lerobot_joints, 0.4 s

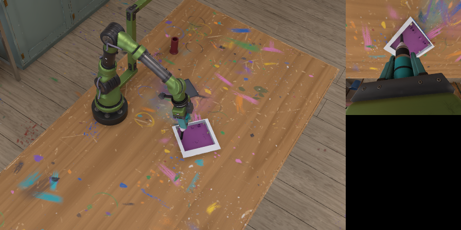R joints 8 4 15 117 -12 52 -23, 377 53 174, 24 7 -97, -27 96 0, 40. Camera 841 -889 1657, -29 51 -81, 83 56 6
{"j1.pos": 8.0, "j2.pos": 4.2, "j3.pos": 15.1, "j4.pos": 117.5, "j5.pos": -11.5, "j6.pos": 51.8, "j7.pos": -23.3, "grip.pos": 43}

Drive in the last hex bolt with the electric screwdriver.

{"j1.pos": 8.1, "j2.pos": 4.2, "j3.pos": 15.0, "j4.pos": 117.7, "j5.pos": -11.4, "j6.pos": 51.5, "j7.pos": -23.4, "grip.pos": 33}
